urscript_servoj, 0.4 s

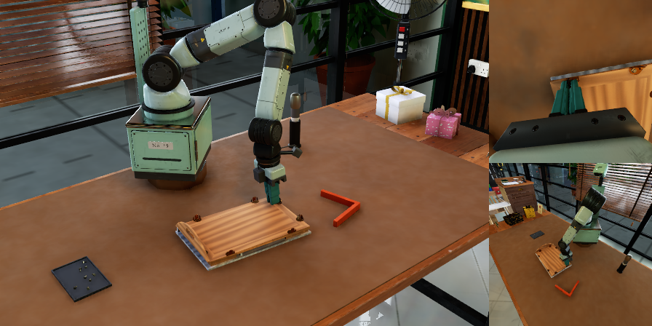R joints -2 58 -32 127 -82 -33 -152, 337 -172 37, 9 7 -99, 62 -78 0, 6. Camera 485 -1601 875, -14 88 -45, 99 15 -2
servoj([-0.0399, 1.0093, -0.5649, 2.2239, -1.4265, -0.5695, -2.6602])
rq_move(238)

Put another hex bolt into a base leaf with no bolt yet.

servoj([0.0430, 0.9784, -0.4736, 2.2235, -1.4207, -0.4965, -2.7031])
rq_move(230)
